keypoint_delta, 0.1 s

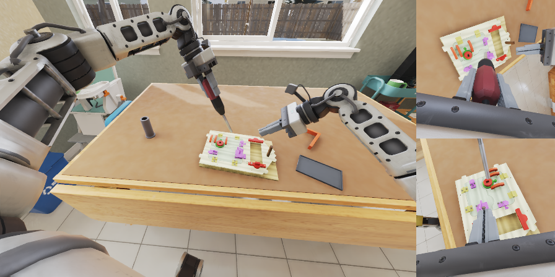R 194 308 378, -67 71 24, 33 0 94, 2. L 15 201 460, 46 87 -15, 62 -44 -65, 34. Base. Head 20 42. Camera 458, 0 67 74, 100 0 0

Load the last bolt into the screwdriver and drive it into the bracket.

R465509525501499505498499496 L500509500482514521524485477 B500500500
